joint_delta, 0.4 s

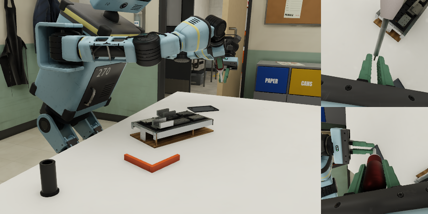R joints 118 -3 -68 59 -82 71 39, 579 167 285, 0 67 -74, 34 -70 -63, 33. L joints 100 51 -59 79 -69 86 -64, 579 272 190, 0 -63 -78, -100 0 0, 12. Torso joints 379. Base. Camera 851 -1163 422, -37 89 -25, 92 39 2

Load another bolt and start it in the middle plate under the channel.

R515535496548504532529467 L516553495557476520563500 B500500500
